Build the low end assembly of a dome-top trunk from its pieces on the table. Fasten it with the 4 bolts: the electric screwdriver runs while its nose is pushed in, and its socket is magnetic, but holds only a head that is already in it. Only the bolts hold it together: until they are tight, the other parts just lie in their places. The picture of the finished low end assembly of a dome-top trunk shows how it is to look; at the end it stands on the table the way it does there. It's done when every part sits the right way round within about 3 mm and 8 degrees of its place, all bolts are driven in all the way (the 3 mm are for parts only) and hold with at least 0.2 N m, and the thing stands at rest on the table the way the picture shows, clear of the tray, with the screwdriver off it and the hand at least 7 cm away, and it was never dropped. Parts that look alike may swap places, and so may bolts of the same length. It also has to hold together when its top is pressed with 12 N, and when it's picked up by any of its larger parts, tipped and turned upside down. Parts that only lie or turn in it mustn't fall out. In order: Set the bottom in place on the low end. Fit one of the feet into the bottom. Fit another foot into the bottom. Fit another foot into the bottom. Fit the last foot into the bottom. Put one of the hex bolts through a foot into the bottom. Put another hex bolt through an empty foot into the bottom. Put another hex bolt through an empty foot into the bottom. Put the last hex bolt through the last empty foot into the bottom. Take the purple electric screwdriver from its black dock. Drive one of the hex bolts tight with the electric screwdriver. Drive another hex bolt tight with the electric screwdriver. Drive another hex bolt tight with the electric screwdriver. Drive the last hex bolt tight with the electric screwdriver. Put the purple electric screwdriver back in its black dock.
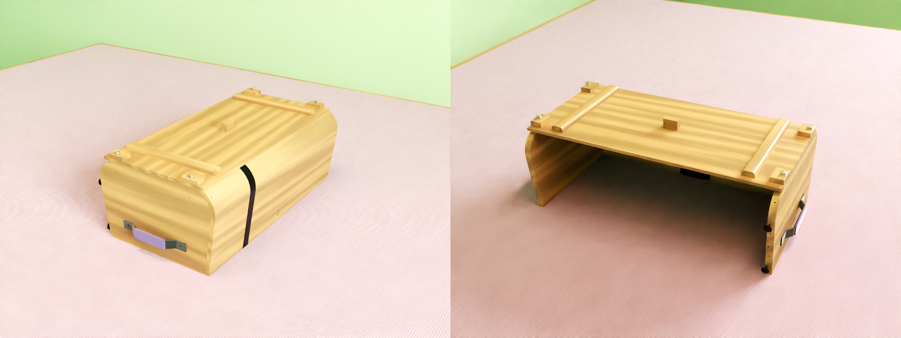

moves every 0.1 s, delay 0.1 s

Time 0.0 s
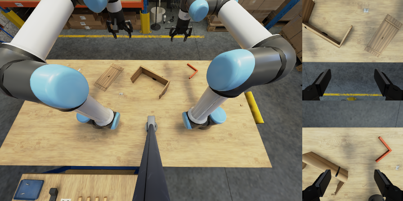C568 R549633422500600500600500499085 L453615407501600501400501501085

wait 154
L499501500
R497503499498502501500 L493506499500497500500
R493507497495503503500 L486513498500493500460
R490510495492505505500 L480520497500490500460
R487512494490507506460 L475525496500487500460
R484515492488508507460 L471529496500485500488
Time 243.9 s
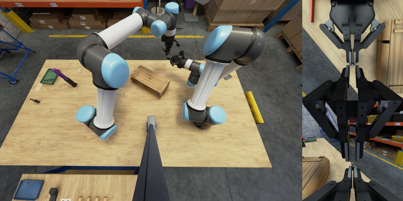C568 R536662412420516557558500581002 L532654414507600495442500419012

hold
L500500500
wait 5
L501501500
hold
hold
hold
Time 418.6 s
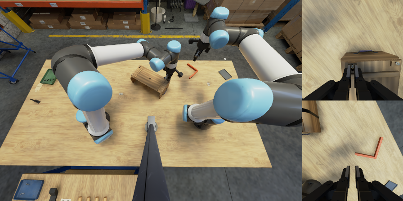C568 R583648394499600500557501582011 L535673365506600494442498419006

L500502501502500498500
hold
hold
hold
hold
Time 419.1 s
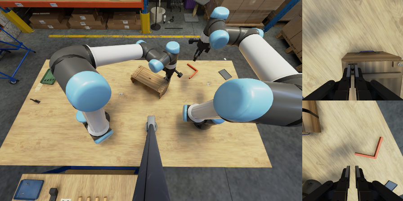C568 R583648394499600500557501582011 L535674365508600495442501419006

hold
hold
hold
hold
L500500499
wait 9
L500501500
hold
L500501500
L500501500
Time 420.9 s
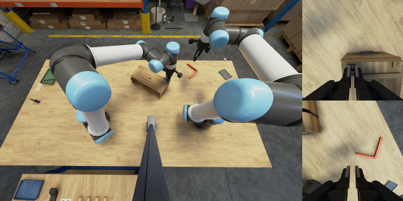C568 R583648394499600500557501582011 L535674365508600495442501419006

L500502500
hold
L500501500
L500501500
L500502500
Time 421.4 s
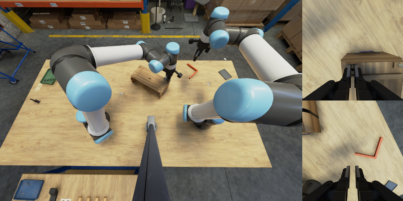C568 R583648394499600500557501582011 L535675365508600495442501419006

hold
L500501500
L500501500
L500502500
hold
hold
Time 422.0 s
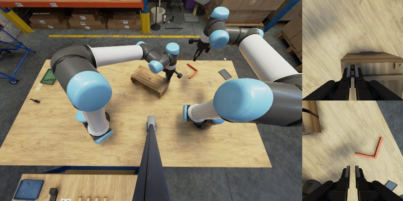C568 R583648394499600500557501582011 L535676365508600495442501419006

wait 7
L500501500
L500502500
L500502500
L500502500
L500502500
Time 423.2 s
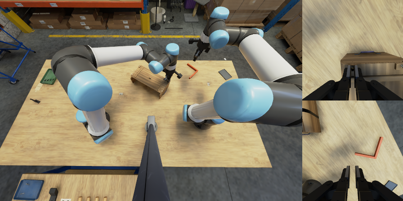C568 R583648394499600500557501582011 L535677365508600495442501419006

L500502500
L500502500
hold
L500502499
hold
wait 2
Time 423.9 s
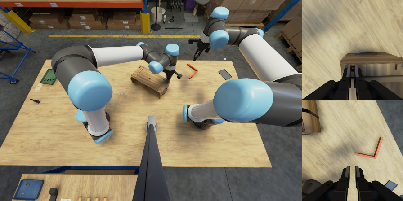C568 R583648394499600500557501582011 L535677365508600496442501419006

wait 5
L500502500500500500515
L500501500500500500507
L500499500
hold
L501499500
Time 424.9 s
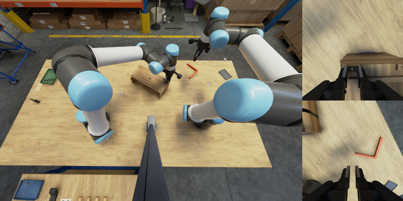C568 R583648394499600500557501582011 L535677365508600496442501419019

L501500500499500500492
hold
L499500500500500500500
L500500500501500500503
hold
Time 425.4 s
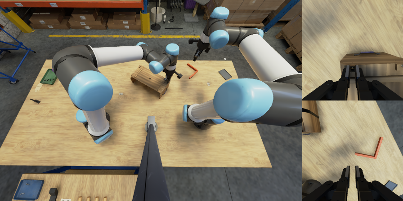C568 R583648394499600500557501582011 L535677365508600495442501419010

hold
hold
hold
hold
hold
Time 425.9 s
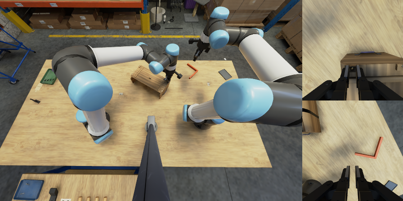C568 R583648394499600500557501582011 L535677365508600496442501419013

hold
hold
hold
hold
hold
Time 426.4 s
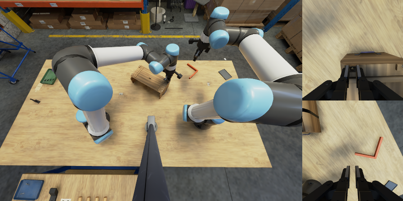C568 R583648394499600500557501582011 L535677365508600496442501419013

hold
hold
hold
hold
hold
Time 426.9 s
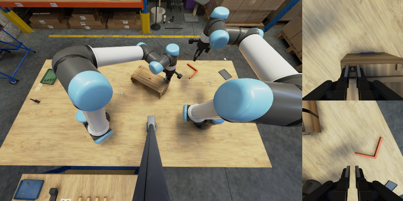C568 R583648394499600500557501582011 L535677365508600496442501419013

hold
hold
hold
hold
hold
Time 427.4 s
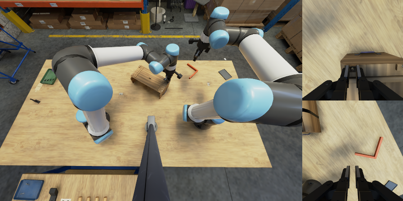C568 R583648394499600500557501582011 L535677365508600496442501419013

hold
hold
hold
hold
hold
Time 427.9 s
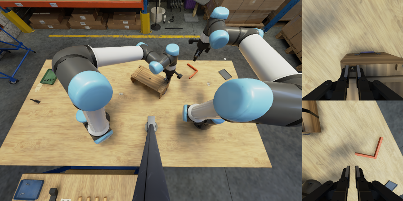C568 R583648394499600500557501582011 L535677365508600496442501419013

hold
hold
hold
hold
hold
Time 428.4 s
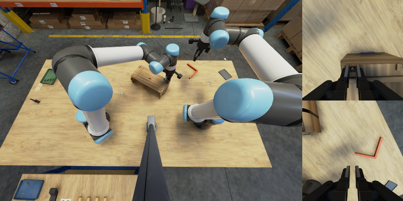C568 R583648394499600500557501582011 L535677365508600496442501419013

hold
hold
hold
hold
hold
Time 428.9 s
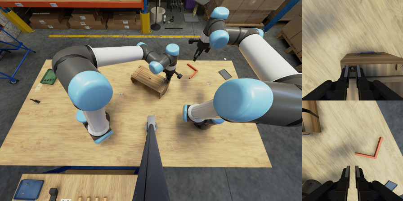C568 R583648394499600500557501582011 L535677365508600496442501419013

hold
hold
hold
hold
hold
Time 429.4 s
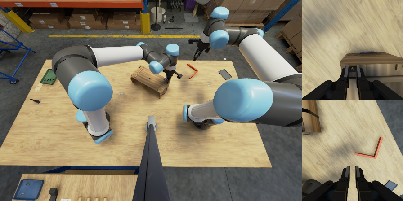C568 R583648394499600500557501582011 L535677365508600496442501419013

hold
hold
hold
hold
hold
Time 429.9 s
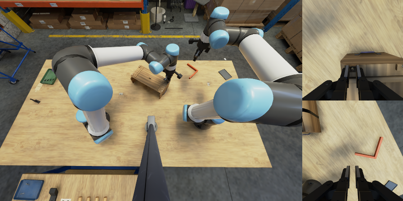C568 R583648394499600500557501582011 L535677365508600496442501419013

hold
hold
hold
hold
hold
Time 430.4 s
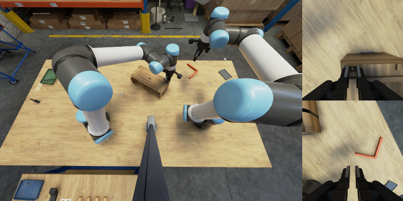C568 R583648394499600500557501582011 L535677365508600496442501419013

hold
hold
hold
hold
hold
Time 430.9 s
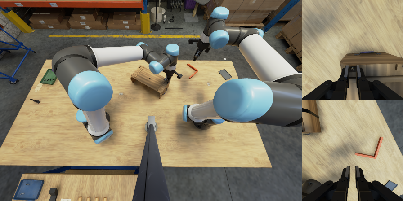C568 R583648394499600500557501582011 L535677365508600496442501419013

hold
L499494500
L498488499
L495484500
L491483501
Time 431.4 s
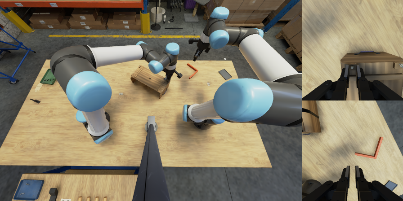C568 R583648394499600500557501582011 L535675365508600496442501419013

L482483502
L472484502500500501533
L463485502
L458486502500500501500
L454486502
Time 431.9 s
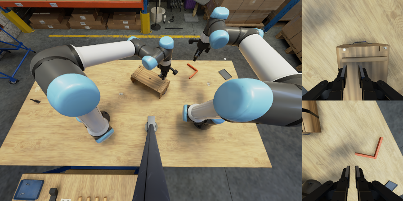C568 R583648394499600500557501582011 L522666366508600496442501419040

L451487503500500502500
L451486502501500502500
L452485500501500502500
L453485500
L451485500500500502500
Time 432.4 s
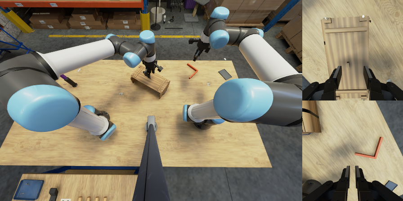C568 R583648394499600500557501582011 L497658366507600497442502419046

L451484501500500503500
L452483502
L452483503501500502500
R500500500 L451484503501500502500
L451485504
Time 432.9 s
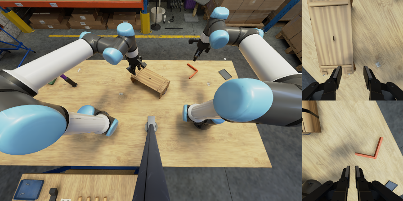C568 R583648394499600500557501582011 L470650367505600498442502419046

L453486504500500502500
L452487503500500503500
L452488503
L452490502500500502500
L453491501
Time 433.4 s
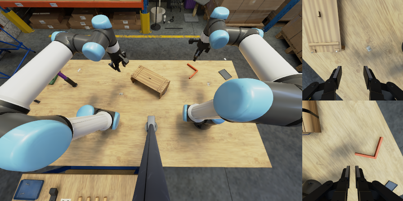C568 R583648394499600500557501582011 L444643369503600500442501419046

L454492500500500502500
L453493501
L455493501
L456493501
L457495501500500502500
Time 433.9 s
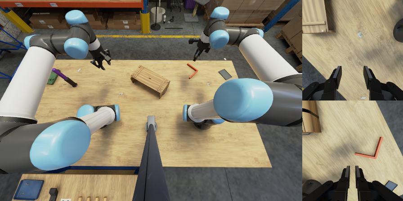C568 R583648394499600500557501582011 L419639369502600500442501419046

L459498501
L460499500500500501500
L459499499
L460499499
L460500501
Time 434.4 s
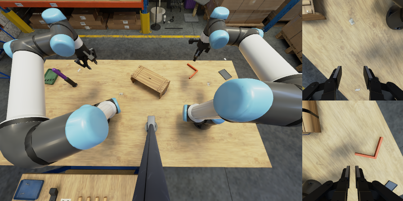C568 R583648394499600500557501582011 L397637369501600501442501419046

L461500501
L461500501
L461500502
L461501504
L460501504
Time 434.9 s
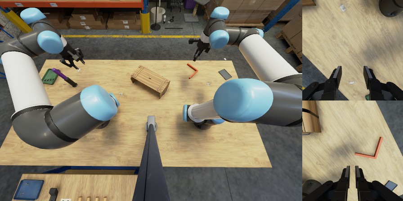C568 R583648394499600500557501582011 L375637370501600501442501419046

L459501503
L461501502
L462500502
L462500502
L461501502
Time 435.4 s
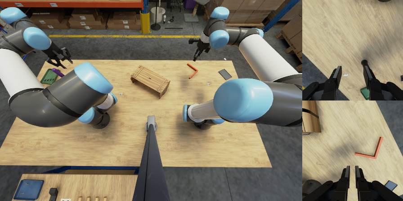C568 R583648394499600500557501582011 L353637371501600501442501419046

L461501503
L461502503
L461501503
L462500502
L466500501
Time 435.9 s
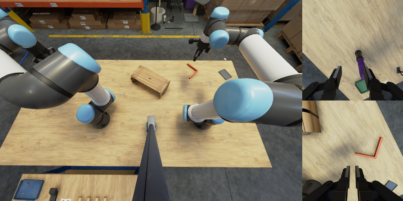C568 R583648394499600500557501582011 L332638372500600501442501419046

L468500500
L475500500
L482499500
L490499500
hold
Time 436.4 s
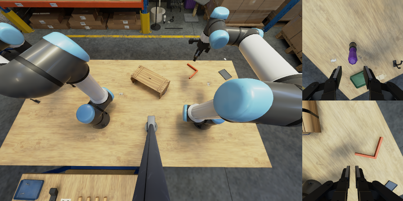C568 R583648394499600500557501582011 L316638373500600501442501419046

hold
hold
hold
hold
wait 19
L500503500500497500500
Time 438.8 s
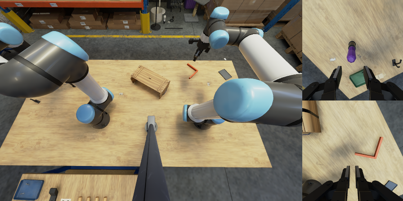C568 R583648394499600500557501582011 L316638373500600501442500419046

L501507501500493500500
L501513502500489500500
L501517502500485500500
L501521500500485500500
L502523499500488500500
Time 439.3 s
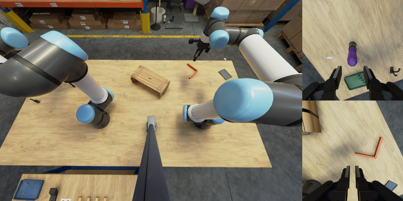C568 R583648394499600500557501582011 L316644373500600500458500409046

L502524499500493500500
L502524500
L501523500
L500521500
L499517500
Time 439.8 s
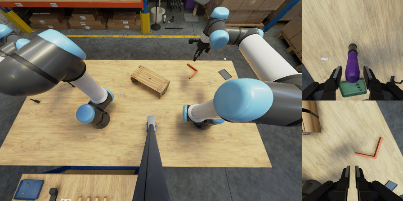C568 R583648394499600500557501582011 L317657373500600500466500406046

L499513500
L500512500
L500510500
L500508500
hold
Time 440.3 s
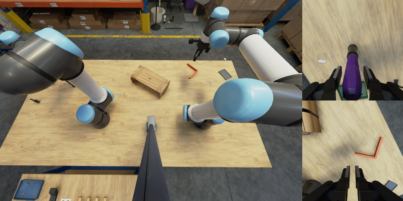C568 R583648394499600500557501582011 L317664373500600500466500406046

hold
hold
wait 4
L500500500500500500460
L500500500500500500460
L500500500500500500464
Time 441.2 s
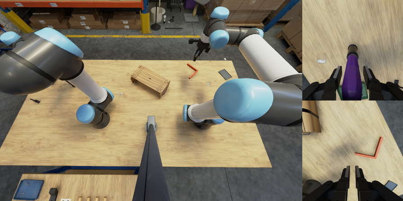C568 R583648394499600500557501582011 L316664373500600500466500406035

hold
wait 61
L500500500
L500495499
L500489499
L500483499
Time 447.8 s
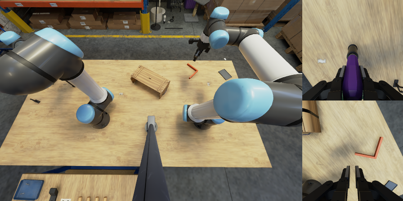C568 R583648394499600500557501582011 L317663373500600501466501406028

L499480500
L499475500
L500470499
L500465500
L501463500
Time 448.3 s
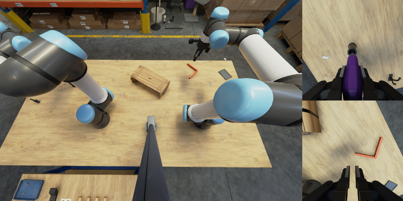C568 R583648394499600500557501582011 L316650373500600501466500406028

L502461500
L505460500
L514463501
L524467502
L533474503
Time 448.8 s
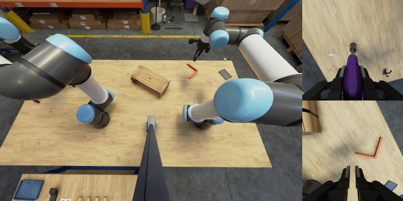C568 R583648394499600500557501582011 L321630373500600501466500406028

L540481504
L543486504
L544491504
L545496505
L544498506
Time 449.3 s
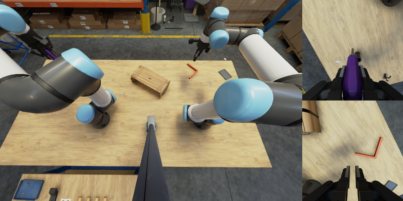C568 R583648394499600500557501582011 L343622375500600500466500406028

L544498505
L545498505
L545499505
L544500505
L545499504
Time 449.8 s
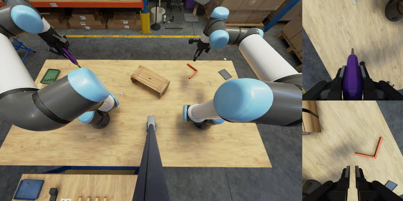C568 R583648394499600500557501582011 L368621377500600500466500406028

L547498504
L547497504
L546496505
L545496504
L545497503
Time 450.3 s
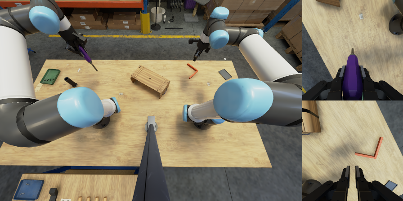C568 R583648394499600500557501582011 L393620380500600500466500406028

L545498503
L545498505
L546498505
L546498505
L543498504
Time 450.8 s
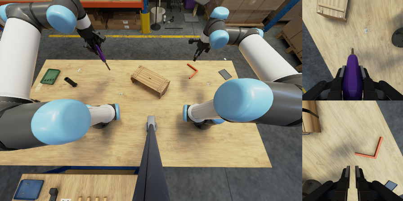C568 R583648394499600500557501582011 L418620381500600500466500406028

L542499503
L541499503
L541500503
L538500504
L536501505
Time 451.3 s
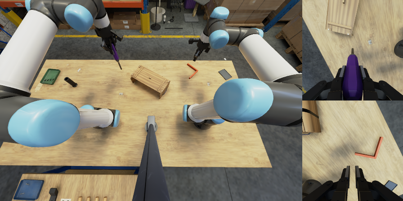C568 R583648394499600500557500582011 L441619383501600500466500406028

L531503504
L524506502
L515510501
L505513501
L500514500
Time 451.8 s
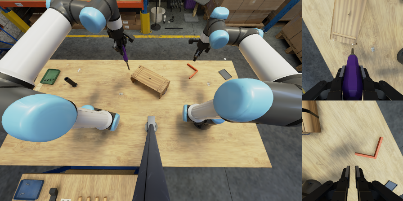C568 R583648394499600500557501582011 L454623384501600500466500406028

L500512500
L500507500
hold
hold
hold
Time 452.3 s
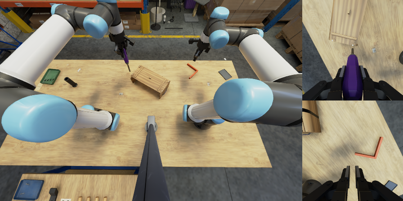C568 R583648394499600500557501582011 L454628384501600500466501406028

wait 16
L501500499
L502502499
L502503499
L502503499
L503503499
L503503499
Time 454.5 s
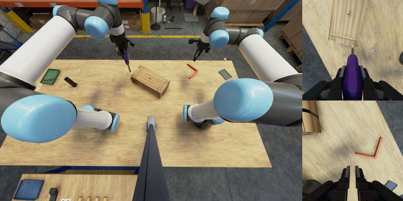C568 R583648394499600500557501582011 L455629384501600500466500406028

L502503499
L502503499
L503503499
L503503499
L502503499
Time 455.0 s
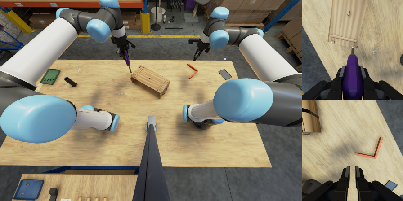C568 R583648394499600500557501582011 L456631383501600500466500406028

L502503499
L502502499
hold
hold
hold
